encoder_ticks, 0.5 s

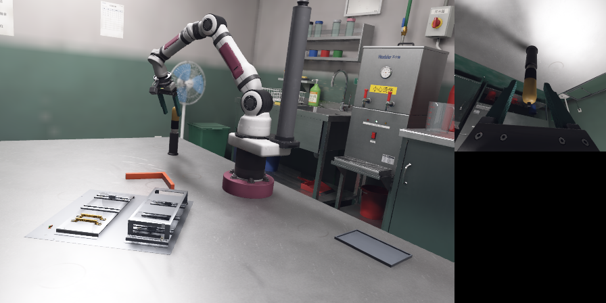R joints 69 35 86 -54 69 81, 61 -482 189, -43 -25 -87, 50 -87 0, 58. Camera 711 862 376, -57 -79 -22, -82 56 10
2829,2444,3031,1432,2830,2971,58

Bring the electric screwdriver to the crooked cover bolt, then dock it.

2849,2473,3040,1432,2780,2998,58
